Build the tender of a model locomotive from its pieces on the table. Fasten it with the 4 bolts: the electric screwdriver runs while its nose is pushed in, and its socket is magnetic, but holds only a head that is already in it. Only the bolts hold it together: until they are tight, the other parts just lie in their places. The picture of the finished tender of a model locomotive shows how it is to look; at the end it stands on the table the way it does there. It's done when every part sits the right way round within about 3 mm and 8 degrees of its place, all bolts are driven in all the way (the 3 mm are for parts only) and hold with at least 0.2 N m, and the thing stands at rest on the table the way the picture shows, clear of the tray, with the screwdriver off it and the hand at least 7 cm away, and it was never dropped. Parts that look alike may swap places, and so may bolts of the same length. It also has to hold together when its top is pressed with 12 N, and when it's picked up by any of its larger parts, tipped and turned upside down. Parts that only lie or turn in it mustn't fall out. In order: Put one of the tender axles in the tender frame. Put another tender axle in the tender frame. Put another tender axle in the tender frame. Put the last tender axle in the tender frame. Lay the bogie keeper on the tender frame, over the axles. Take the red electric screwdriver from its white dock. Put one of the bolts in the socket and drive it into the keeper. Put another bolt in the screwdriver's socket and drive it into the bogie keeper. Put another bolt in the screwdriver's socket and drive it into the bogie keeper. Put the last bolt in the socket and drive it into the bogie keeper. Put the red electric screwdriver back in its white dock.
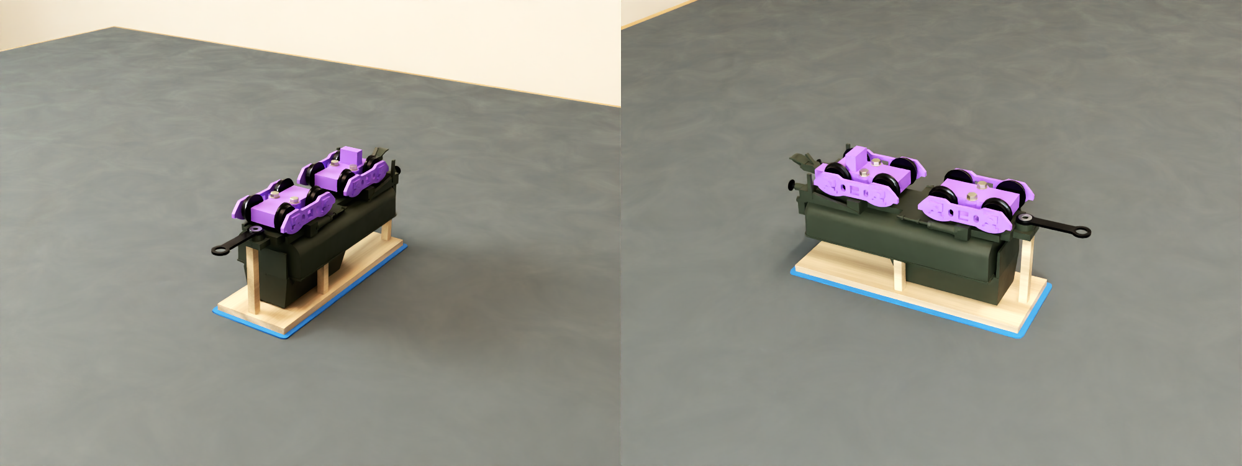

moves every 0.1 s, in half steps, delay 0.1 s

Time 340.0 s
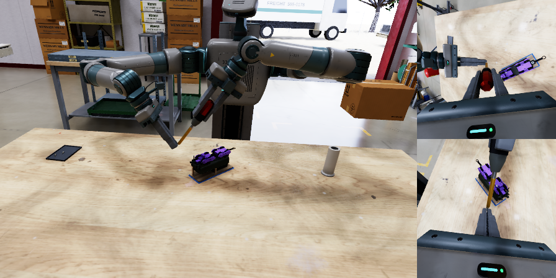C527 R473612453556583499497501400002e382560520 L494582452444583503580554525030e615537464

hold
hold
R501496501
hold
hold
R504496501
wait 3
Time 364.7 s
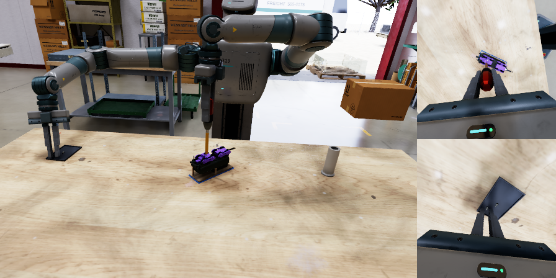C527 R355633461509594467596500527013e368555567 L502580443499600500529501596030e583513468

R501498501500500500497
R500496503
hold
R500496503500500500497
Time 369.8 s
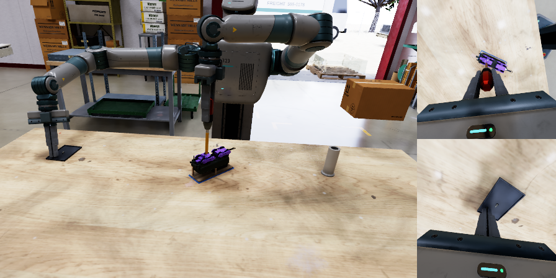C527 R355633462509594467596500527002e368555567 L502580443499600500529501596030e583513468

L504504501
L504506501
L504504501
L503502503
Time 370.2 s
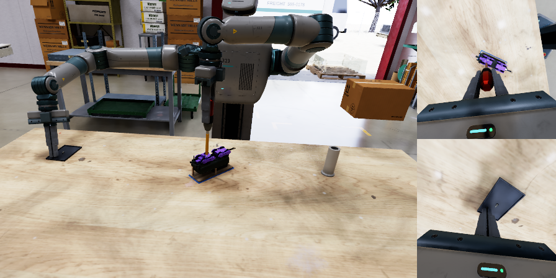C527 R355633462509594467596500527002e368555567 L502581443499600500529501596030e584514468

L503502503
L501502501
L501502501
L501500501
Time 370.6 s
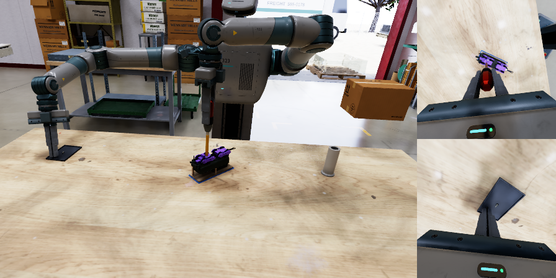C527 R355633462509594467596500527002e368555567 L502582443499600500529501596030e584514468

L503500503
L503500503
L503500503
L501500501
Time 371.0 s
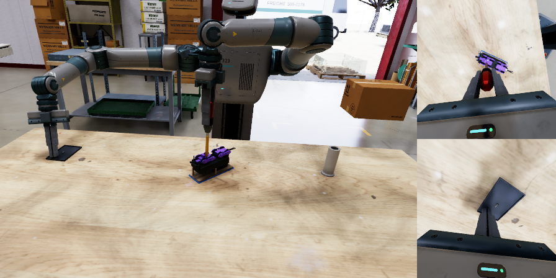C527 R355633462509594467596500527002e368555567 L502583443499600500529501596030e584515468

L501500501
L501502501
hold
L501496501
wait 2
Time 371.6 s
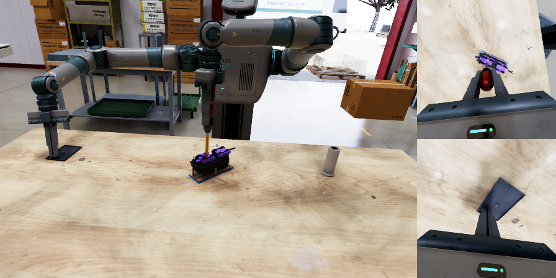C527 R355633462509594467596500527002e368555567 L502583443499600500529500596030e584515468

hold
hold
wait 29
R504492501 L503498503
R510476501 L501502501
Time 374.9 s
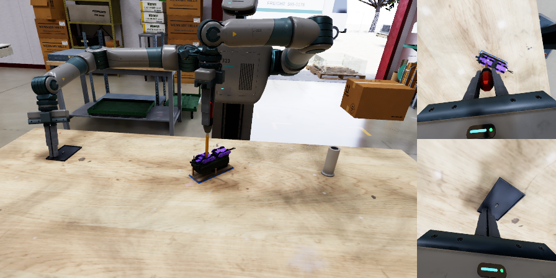C527 R355633462509594467596500527002e368555567 L502583443499600500529500596030e584515468

R521460499499496501500 L501506501
R547456498496478507500 L501508501
R571462497493460513500 L503510503
R585474497493442518500 L503510503
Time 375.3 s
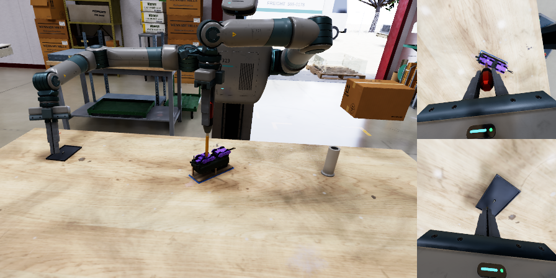C527 R360627461509594467594503533002e368554569 L502583443499600500529500596030e583515468

R588484494492436520500 L503510503
R588490494490432521500
R588492494490430521500
R588492500490430521500 L503508500
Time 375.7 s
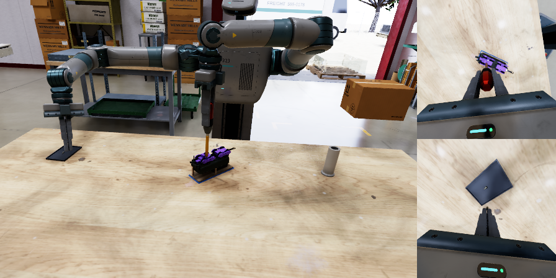C527 R375624460510593465574516566002e368553569 L502584443499600500529501596030e584515467

R589494501489430523500
R591496503489432523500
R592496501489432523500 L501508501
R593492500489432523500 L503508503
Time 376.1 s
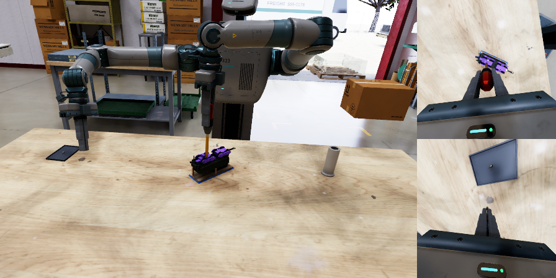C527 R390624461512593464537529588002e368554569 L502584443499600500529500596030e584516467

R592490501489432523500
R591490500487432524500 L503508503
R591490500487432524500 L503508503
R589492498487432524500 L501510504
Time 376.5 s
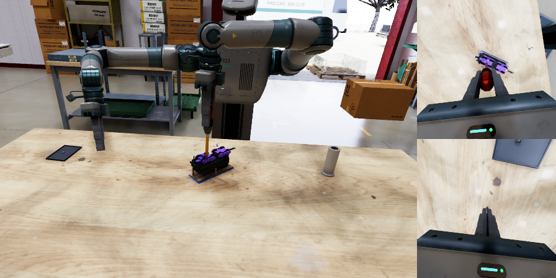C527 R406623461514592463494538592002e368555565 L502584443499600499529501596030e584516467

R588492497487432524500
R588494497486432523500
R589496498486432523500e506506458
R591496500486432523500
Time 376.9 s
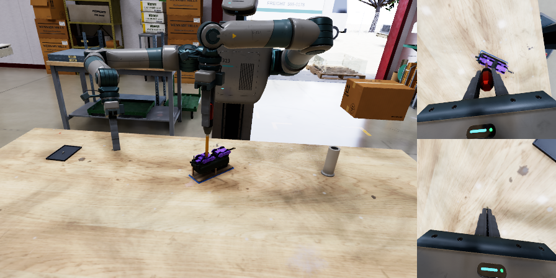C527 R422622460516591462451541577002e369556559 L502584443499600499529501596030e584515467

R592494501486434525500
R592494504486434525500
R591492503484434524500
R592490498484432524500e514510438
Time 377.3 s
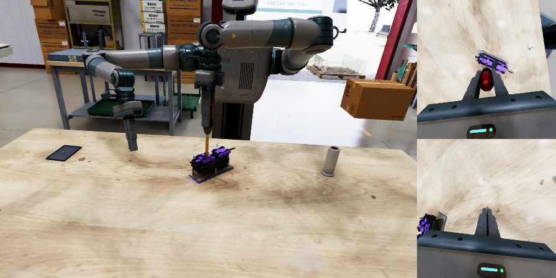C527 R437621460518590461419536547002e371558550 L502584443499600499529501596030e584515467

R591492497484434524500
R590492494484434527500
R592492496484434527500
R589492496483434525500
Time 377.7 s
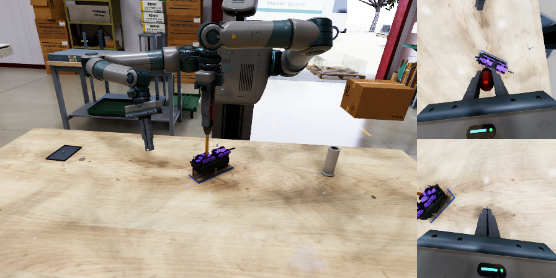C527 R453620460520589460403525507002e374560538 L502584443499600499529501596030e584516468

R585492497483436525500
R575492498484444521500
R565494500486452520500
R552494501490462516500
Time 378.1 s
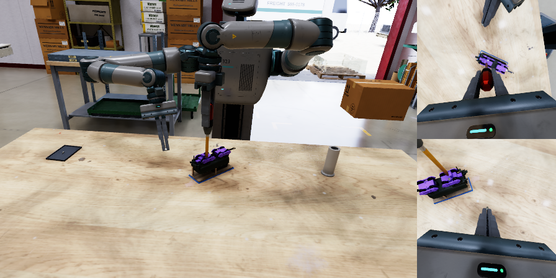C527 R467619459522588459405509469002e379561526 L502584443499600499529501596030e584516468

R540496503493470513500
R523496503496482507500
hold
R504498501
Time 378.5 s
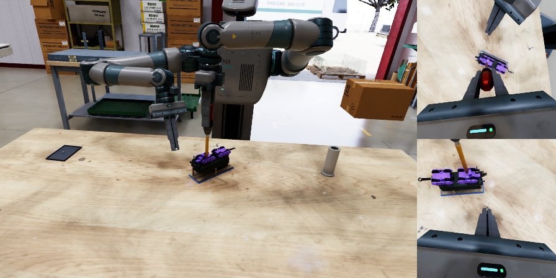C527 R473619459522588459412501453002e381562522 L502585443499600499529501596030e583516468

hold
hold
hold
hold
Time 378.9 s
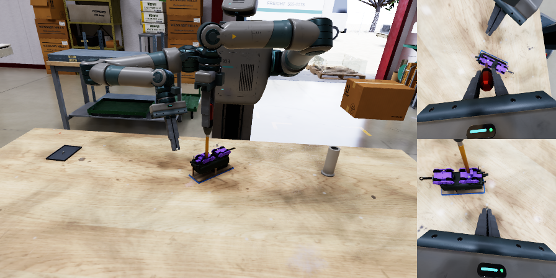C527 R473619459523588459412501453002e381562522 L502585443499600499528501596030e583516468

hold
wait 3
R501498501499500501500
hold
hold
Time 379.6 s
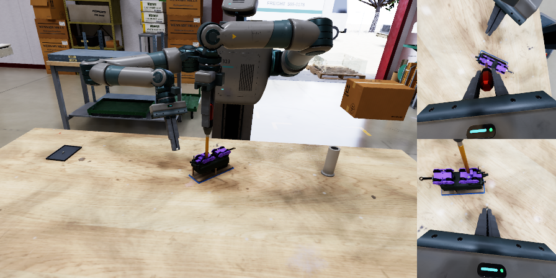C527 R473619459522588458412500453002e381562522 L502585443499600499529501596030e583516468

hold
hold
hold
hold
hold
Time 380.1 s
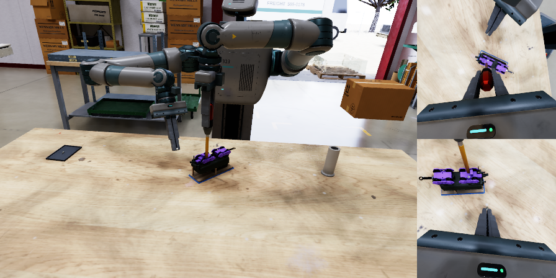C527 R473619459522588458412500453002e381562521 L502585443499600499529501596030e583516468

hold
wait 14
L500500503
L500496503
L500494503
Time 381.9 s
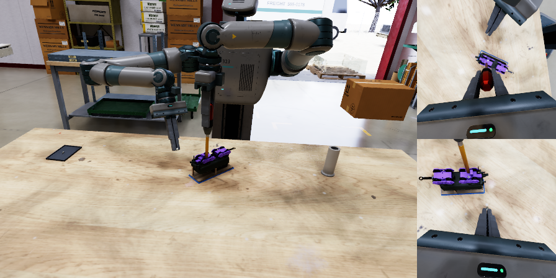C527 R473619459522588458412500453002e381562521 L502584443499600499529501596030e583516468

L500494503
L501494504
L501490504
L501488504
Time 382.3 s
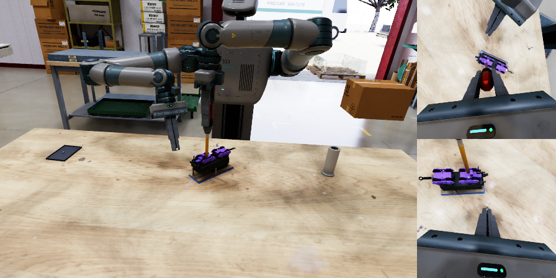C527 R473619459522588458412500453002e381562521 L502584443500600499529501596030e583516468

L501484501
L501482501
L500484500
L493474499
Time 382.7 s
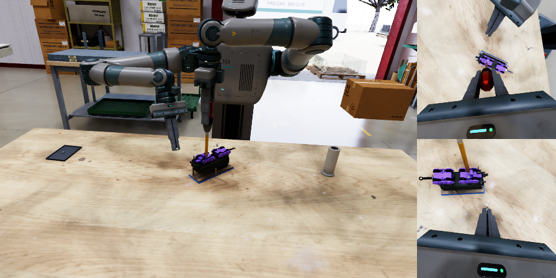C527 R473619459522588458412500453002e381562522 L502582443499600500529501596030e583515468

R501498501 L482468499504500501500e473490504
L463472497514500508500
L452486497527500516500
L448502496537500520500
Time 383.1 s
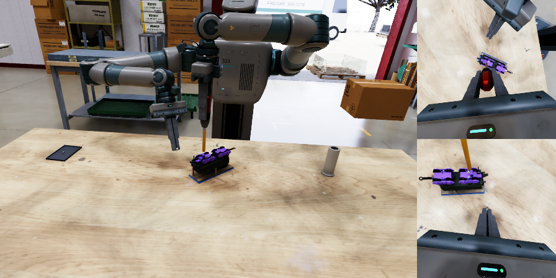C527 R473619459522588458412500453002e381561522 L497577443496600505529496596030e578516468

L449508494540500523500
L452508494540500523500
L456506496535500521500
L460504497530500518500
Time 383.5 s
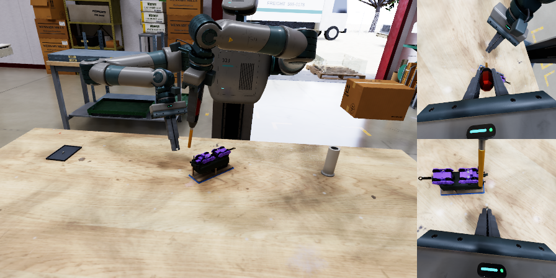C527 R473619459522588458412500453002e381561522 L488579441484594529531477592030e569528466

L472502497523500514500
L484500499
L496498501
hold
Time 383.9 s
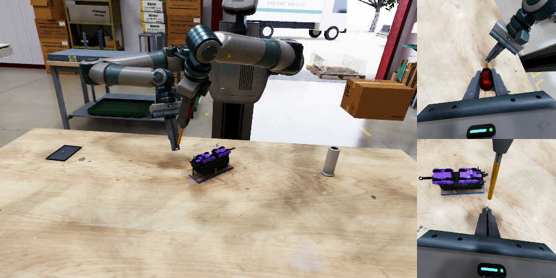C527 R473619459522588458412500453002e381561522 L483580440477588541533468589030e562532467

hold
hold
hold
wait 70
R501498501500500500492
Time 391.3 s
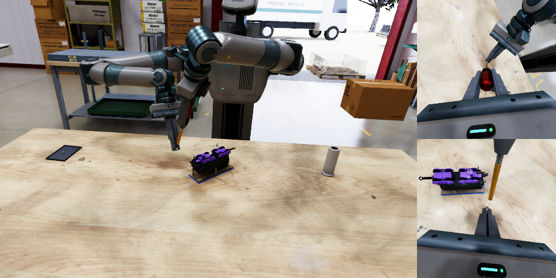C527 R473619459522588458412500453002e381561522 L483580440477588541533468589030e562532467

R503490497
R503478492
R503470489
R503470489
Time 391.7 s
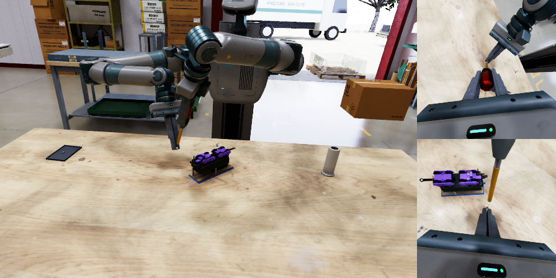C527 R473616458522588458412500453002e382560521 L483580440477588541533468589030e562532467

R503476492
R504482493
R504486496
R504484496
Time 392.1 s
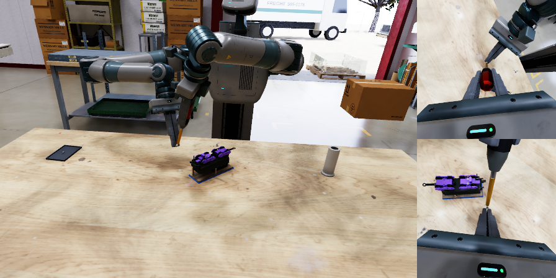C527 R474613456522588458412500453002e382559519 L483580440477588541533468589030e562532467

R504486499
R504490499
R504494501
hold
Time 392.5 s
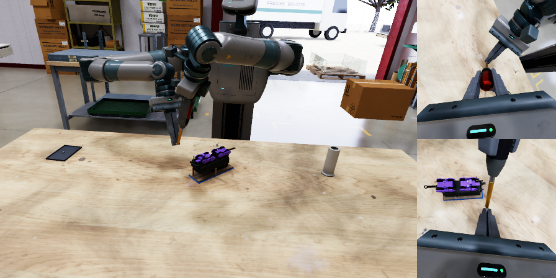C527 R474611456522588458412500453002e383558519 L483580440477588541533468589030e562532467

R501496501
R501496501
hold
R503496500
hold
R503494500
R501494501 L503498503503500500500
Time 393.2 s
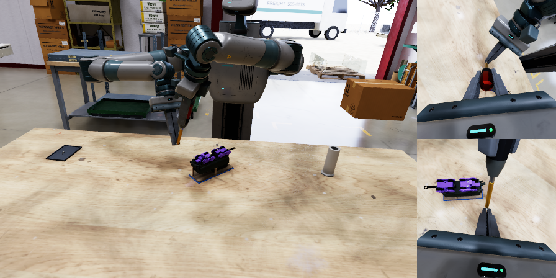C527 R474611455522588459412500453002e383558519 L483580440477588540533468589030e562532467

hold
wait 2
L503498506
hold
hold
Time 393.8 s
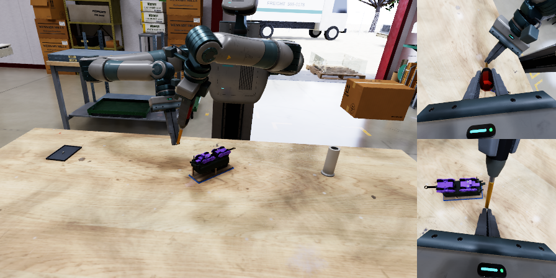C527 R474611456522588459412500453002e383558519 L483580440477588541533467589030e562532467

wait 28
R503498503
R504502504
hold
R504500504
hold
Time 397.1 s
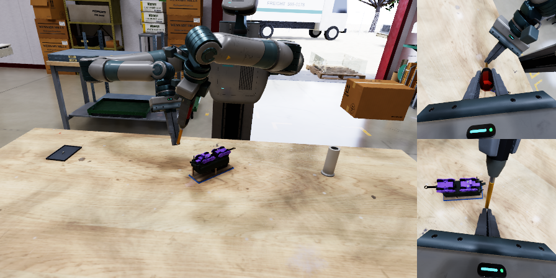C527 R474611456522588458412500453002e383558519 L483580440477588542533467588030e561533467

R504496501
hold
R504496501
hold
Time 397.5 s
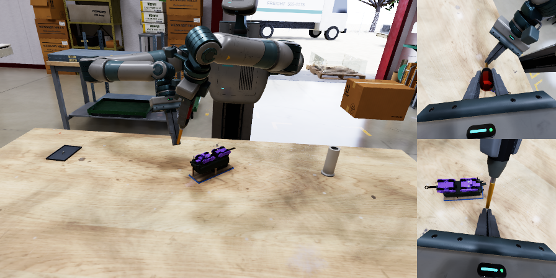C527 R475611456522588458412500453002e383558518 L483580440477588541533467588030e562533467

R501496501
hold
R500498500
R501496499
hold
R503494500
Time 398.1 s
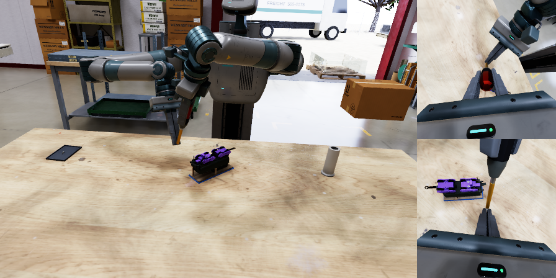C527 R474611455522588458412500453002e383558518 L483580440477588541533467589030e562532467

hold
L503498506500500500500
hold
hold
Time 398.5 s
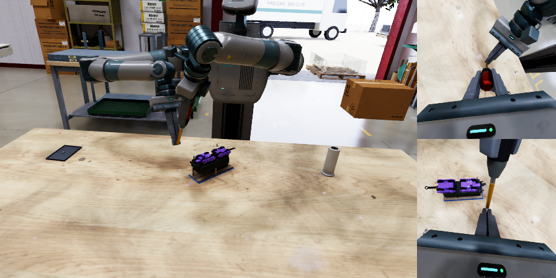C527 R474611455522588459412500453002e383558518 L483580440477588541533468589030e562532467

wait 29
L503498503501496499500
L503498503504484493500
L501498501508470486500
L503498503510462482500
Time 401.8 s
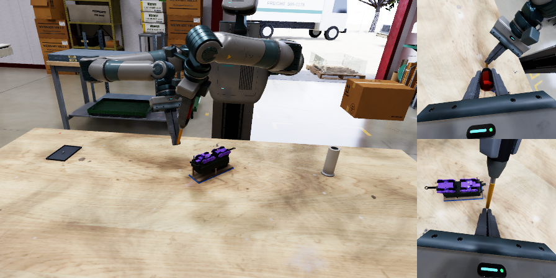C527 R475611455522588459412500453002e383558518 L483580440477588541527466590030e562532467

L503500503511458480500e490494504
L504500504510458482500
L504500504511456480500
L504500504511458480500
